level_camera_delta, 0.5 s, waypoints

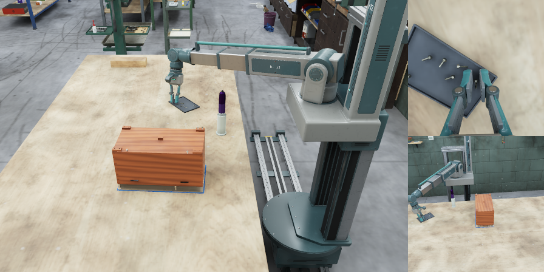R -154 879 1693, -8 97 -25, -95 0 30, 11. Base. Camera 899, 0 55 84, 100 0 0

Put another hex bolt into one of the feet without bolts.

R500500500500500500494 B500500500
